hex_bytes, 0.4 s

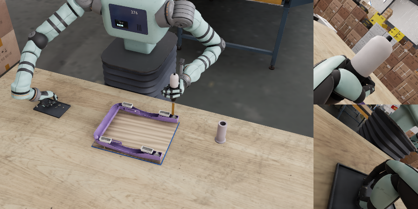R -501 1131 1336, 8 99 12, 80 -14 58, 1, tips 15 29 90, 15 50 92, 5 36 62. L 35 937 1194, -92 -2 -39, -39 -4 92, 0, tips 12 -32 102, 17 -37 103, 3 -36 101. Base. Camera 1132, 0 64 77, 100 -1 0

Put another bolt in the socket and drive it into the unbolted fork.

800800800800800800F597F47EC8087F480C7FE80080080079A7FD7FB800800800FFF800800800800800800800800800800800800
